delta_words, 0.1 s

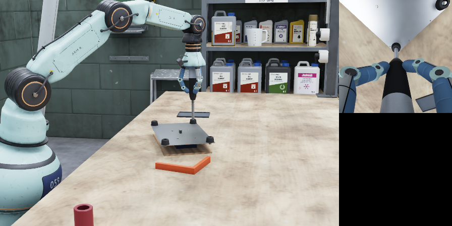R 89 309 1855, 0 100 -2, -40 2 91, 24, tips 0 -18 146, 19 10 146, -17 10 146. Base. Camera 1244, 0 21 98, 100 1 0

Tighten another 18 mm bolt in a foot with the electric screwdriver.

R down 1 tipaway 0 close 15t500526484i464482473m535481473 B500500500
